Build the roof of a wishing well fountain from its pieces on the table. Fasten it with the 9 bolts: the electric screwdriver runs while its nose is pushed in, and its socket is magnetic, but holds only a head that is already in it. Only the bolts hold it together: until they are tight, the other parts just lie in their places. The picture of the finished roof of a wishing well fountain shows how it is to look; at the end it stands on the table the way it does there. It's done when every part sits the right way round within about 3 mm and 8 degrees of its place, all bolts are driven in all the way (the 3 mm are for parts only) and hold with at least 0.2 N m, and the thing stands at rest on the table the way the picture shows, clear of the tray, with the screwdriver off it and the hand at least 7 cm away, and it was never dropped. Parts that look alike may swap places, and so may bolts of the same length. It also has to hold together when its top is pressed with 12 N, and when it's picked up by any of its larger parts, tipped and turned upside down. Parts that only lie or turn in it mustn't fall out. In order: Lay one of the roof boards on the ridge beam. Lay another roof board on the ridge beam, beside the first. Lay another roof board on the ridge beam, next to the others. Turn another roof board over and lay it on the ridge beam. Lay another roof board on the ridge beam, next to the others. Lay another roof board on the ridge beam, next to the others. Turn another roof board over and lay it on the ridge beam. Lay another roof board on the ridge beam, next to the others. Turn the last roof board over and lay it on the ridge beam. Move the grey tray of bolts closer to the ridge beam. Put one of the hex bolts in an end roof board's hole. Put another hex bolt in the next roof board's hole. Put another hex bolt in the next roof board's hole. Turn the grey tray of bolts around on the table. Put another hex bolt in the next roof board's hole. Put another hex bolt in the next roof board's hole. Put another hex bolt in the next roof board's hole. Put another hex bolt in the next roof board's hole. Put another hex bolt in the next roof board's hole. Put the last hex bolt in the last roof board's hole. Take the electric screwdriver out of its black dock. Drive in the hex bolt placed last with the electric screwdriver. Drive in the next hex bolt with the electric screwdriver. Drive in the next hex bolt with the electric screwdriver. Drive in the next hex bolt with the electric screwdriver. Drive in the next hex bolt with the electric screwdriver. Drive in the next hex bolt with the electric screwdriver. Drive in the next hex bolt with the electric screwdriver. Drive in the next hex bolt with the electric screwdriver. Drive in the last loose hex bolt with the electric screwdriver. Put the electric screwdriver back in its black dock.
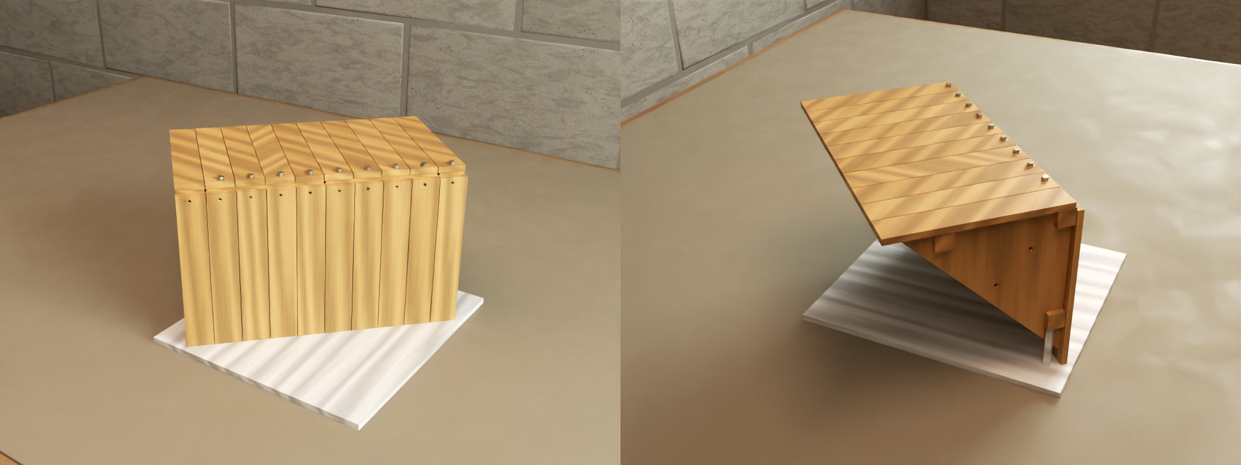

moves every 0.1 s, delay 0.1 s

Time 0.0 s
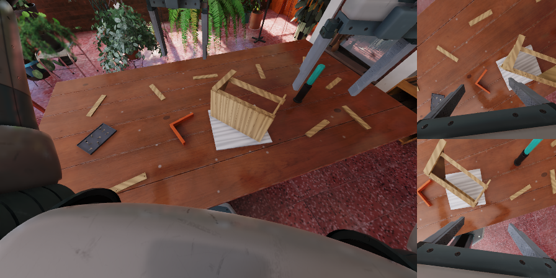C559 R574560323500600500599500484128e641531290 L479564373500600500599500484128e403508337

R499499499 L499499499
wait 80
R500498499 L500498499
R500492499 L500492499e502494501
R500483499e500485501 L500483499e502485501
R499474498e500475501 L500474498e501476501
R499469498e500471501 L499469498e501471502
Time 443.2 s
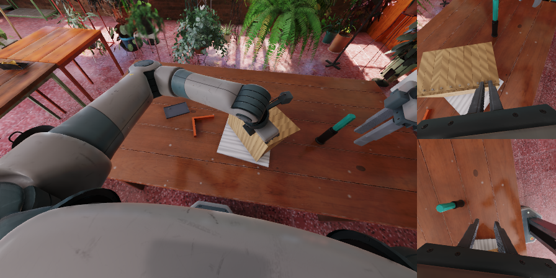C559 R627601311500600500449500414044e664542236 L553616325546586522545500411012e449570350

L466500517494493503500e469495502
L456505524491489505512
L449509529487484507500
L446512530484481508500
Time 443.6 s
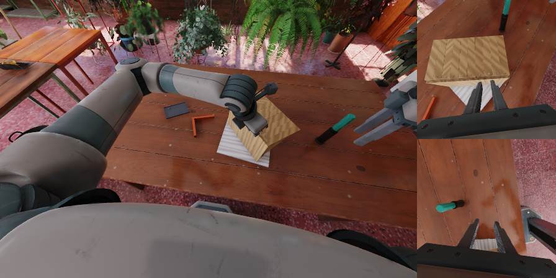C559 R627601311500600500449500414044e664542236 L543617331540589520553495415024e441569351

L444513531482478509500
L444514531480476509500
L445514530478473508500
L445513530477471507500
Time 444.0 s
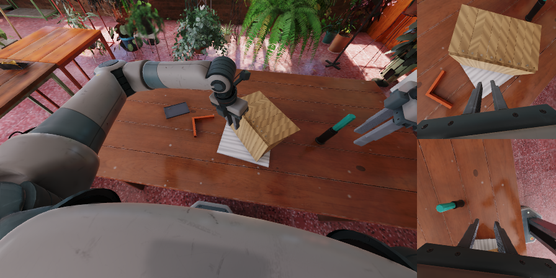C559 R627601311500600500449500414044e664542235 L522622344526596506576484438024e422571349

L446513530476470506500e462504490
L447514530476469505500
L450515529475468504500
L451514529476467503500
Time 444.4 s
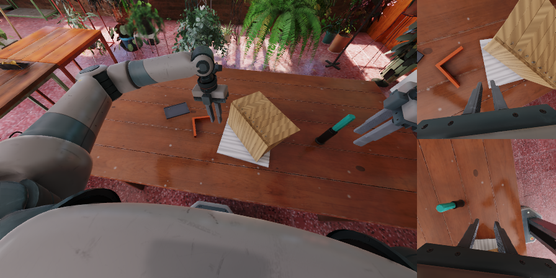C559 R627602311500600500449500414044e664542235 L505628354520597486594477476024e409573346

L453513529476467501500
L454512529477466500500
L455512529478466499500
L456513529479465498500
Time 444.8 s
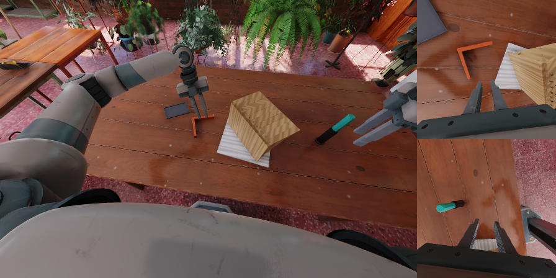C559 R627602311500600500449500414044e664542235 L489632365529590468595477521024e398577341

L456513531480465497500
L456513532481464496500
L455513534482464495500
L453515535484464495500e476509483
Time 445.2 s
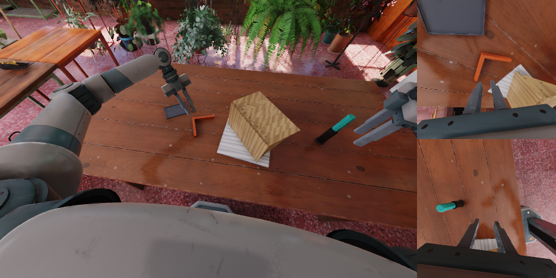C559 R627602311500600500449500414044e664542235 L475637376547580464576484563024e389582335

L453516536486465494500
L453517537488466494500
L454518538489468494500
L454520537491470494500
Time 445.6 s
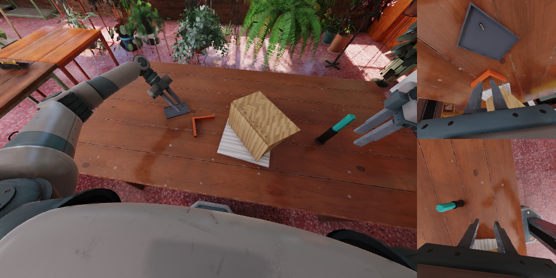C559 R627601311500600500449500414044e664542235 L459643389565571474544493590024e382585329

L456520536493473495500
L459521533495477496500
L465520528496482497500
L471519523498487497500
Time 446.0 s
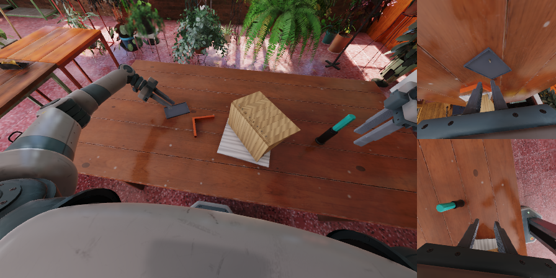C559 R627601311500600500449500414044e664542235 L445650402575565489516499599024e381589327

L480518516499492498500
L486516510
L493510505
hold
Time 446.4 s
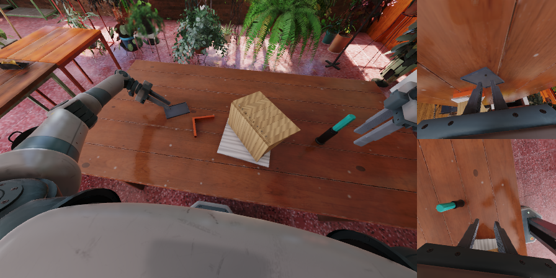C559 R627601311500600500449500414044e664542235 L440655406577564493509500600024e385590328

hold
hold
hold
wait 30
L500500499500500500488
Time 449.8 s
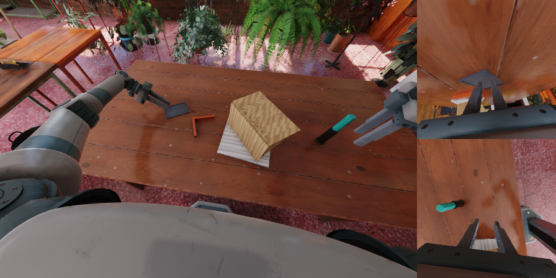C559 R627601311500600500449500414044e664542235 L439656407577564493509500600024e386591329

L501502498500502500500
L502504498500504500500
L502505498500505500500
L502505498500504501500
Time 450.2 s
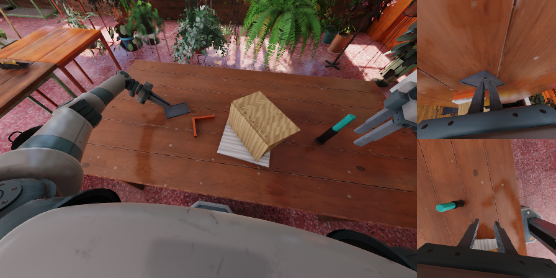C559 R627601311500600500449500414044e664542235 L440657407576564491512500599012e388591330

L501505498
L501504499
L500503499
L500502499
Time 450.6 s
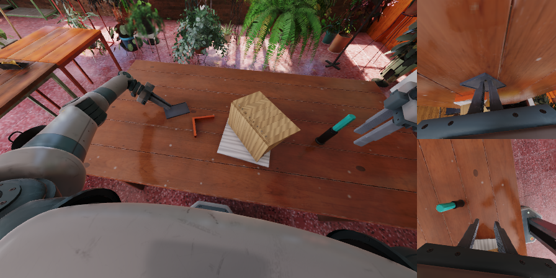C559 R627601311500600500449500414044e664542235 L440659407576565489514500599012e392591332

L500502499
L500502498
L500502498
hold
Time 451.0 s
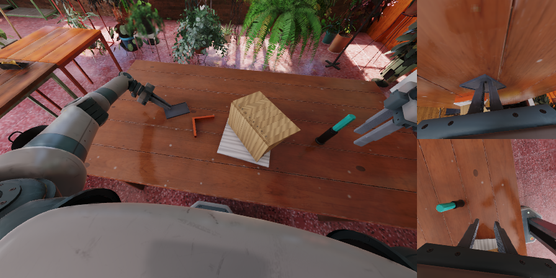C559 R627601311500600500449500414044e664542235 L440660407576565489514500599012e392592332

L500499499
hold
hold
hold
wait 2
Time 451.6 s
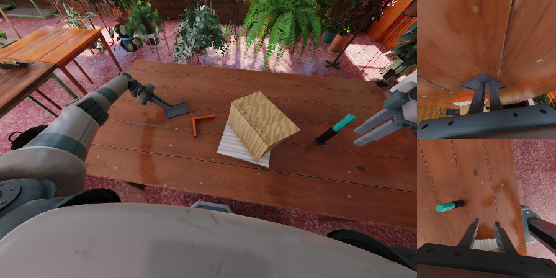C559 R627601311500600500449500414044e664542235 L440660407576565489514500599012e392591332

L500499498500500500488
hold
hold
hold
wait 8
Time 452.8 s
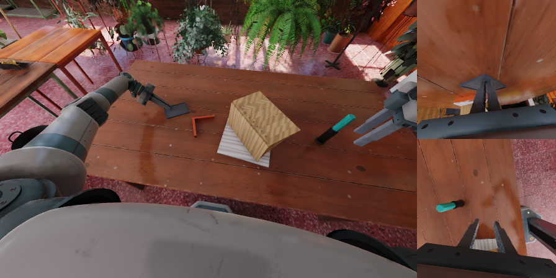C559 R627601311500600500449500414044e664542235 L440660407576565489514500599006e392592332

L502494497
L507485494
L516475486501503501500
L526469476501508504500
L535468467502514507500
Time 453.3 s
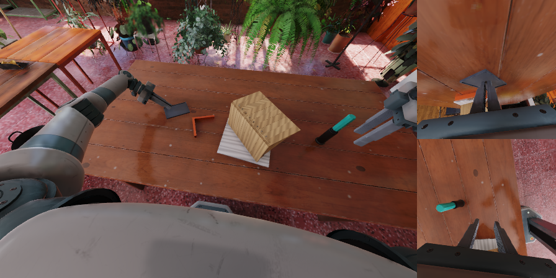C559 R627601311500600500449500414044e664542235 L444655404574566488516500599006e385590329

L540470461502520510500
L542473459503524512500
L543475458505528513500e513480517
L544477458507530514500
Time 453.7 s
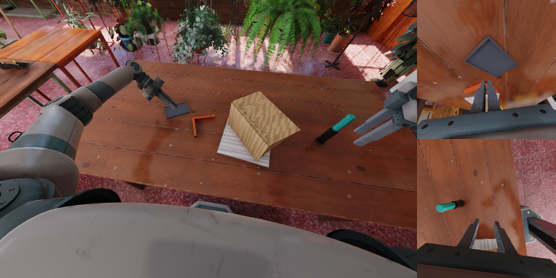C559 R627601311500600500449500414044e664542235 L457645391562575475538500592006e384585330

L544478458509532515500
L543479459511534515500
L542479461513536514500
L542480462515537513500
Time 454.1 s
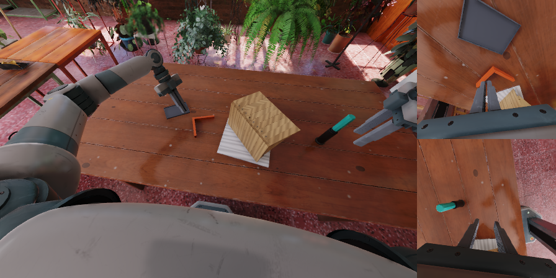C559 R627602311500600500449500414044e664542235 L472638377536587466570499571006e392578338

L543481464517538512500
L543481465518538510500
L543482467519538507500e542481520
L544483468520537505500
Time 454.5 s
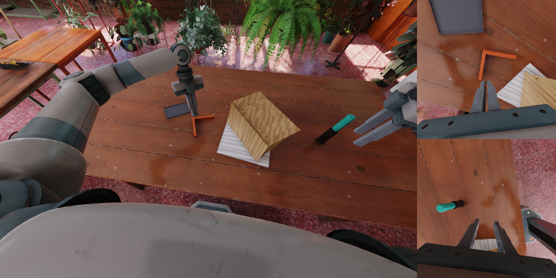C559 R627602311500600500449500414044e664542235 L485633366512596473592500539006e402574343

L546484469520537502500
L548484468521537500500
L550483468520537498500
L552482467520537496500
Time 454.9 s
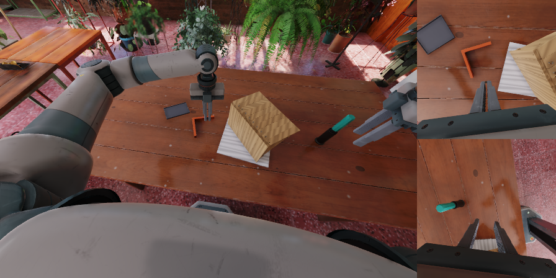C559 R627602311500600500449500414044e664543235 L500628355500600495600500495006e416569349

L554482465519537493500
L555483464518536491500
L556484463516535490500e537493504
L557484463514533489500
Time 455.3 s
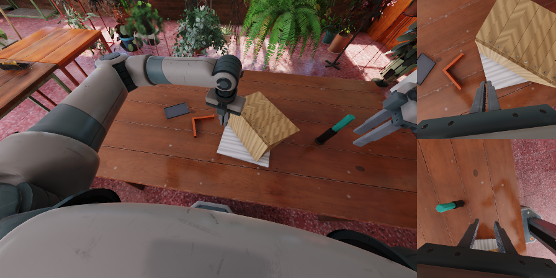C559 R627602311500600500449500414044e664543235 L521622342512597519585500448006e433565352

L557484462513531488500
L556486462511528488500
L554487463509525489500
L549490466506520490500
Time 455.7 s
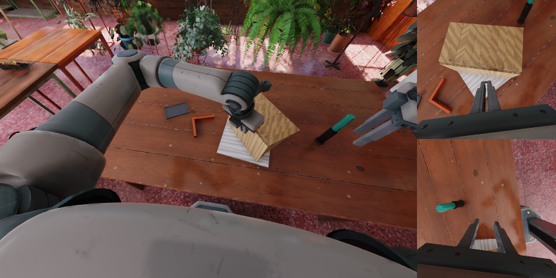C559 R627602311500600500449500414044e664542236 L541617330533591525561500421006e446564352

L543493471504516492500
L534497477503511494500
L525501484e521503497
L516502491
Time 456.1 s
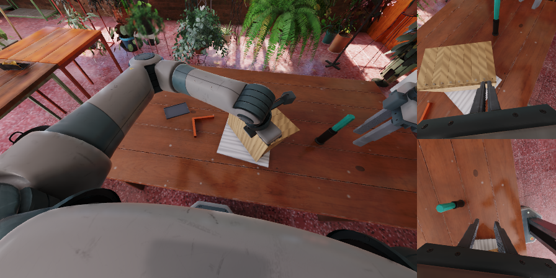C559 R627602311500600500449500414044e664542236 L555615320545587523546500411006e456566350

L507502496500501499500
L502500498
hold
hold
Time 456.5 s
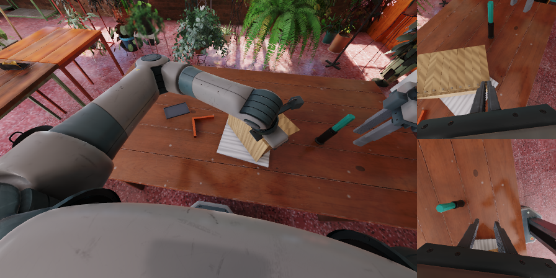C559 R627602311500600500449500414044e663542236 L558615319546586522544499410006e457566350

hold
hold
hold
L499499499
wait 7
L499501499501500500500
L498503499
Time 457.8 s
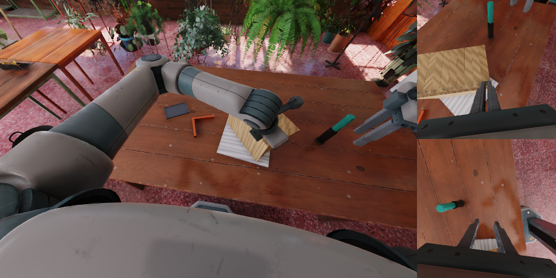C559 R627602311500600500449500414044e664542236 L558616319546586522544499410006e457566350

L498503499
L498503499
L499502499
L499502499
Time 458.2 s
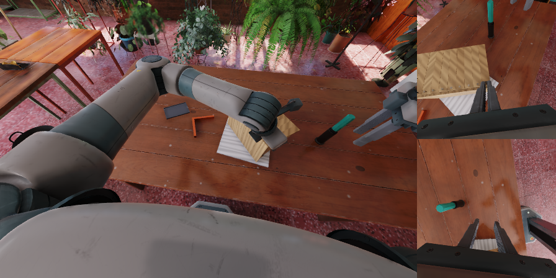C559 R627602311500600500449500414044e664542236 L558617319546586523544500410006e457567350

L499502499
hold
L499501499
L499501500
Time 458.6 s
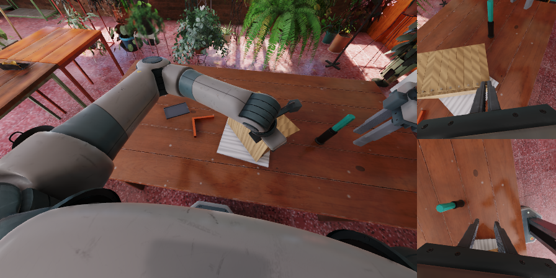C559 R627602311500600500449500414044e664542236 L558618319546586523544500410006e457568350

L499501499
L499501499
L499502499
L499502499
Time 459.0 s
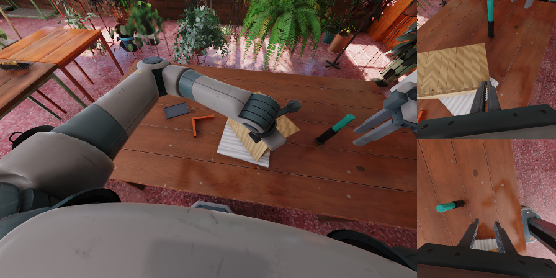C559 R627602311500600500449500414044e664542236 L558618319546586523544500410006e457568350

L499502499
L499502500
hold
hold
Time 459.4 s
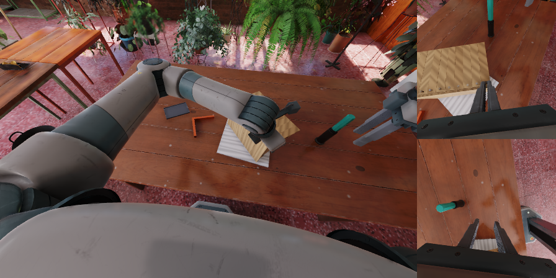C559 R627602311500600500449500414044e664542236 L558619319546586523544500410006e457569350

L499499499
hold
hold
hold
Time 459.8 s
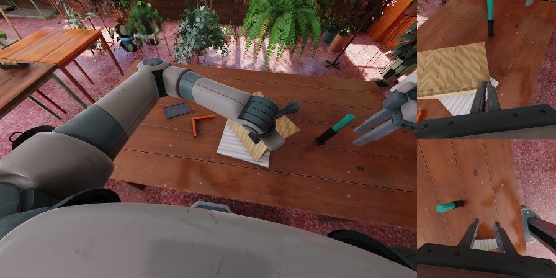C559 R627602311500600500449500414044e664542236 L558619319546586523545500410006e457569350

hold
hold
hold
hold
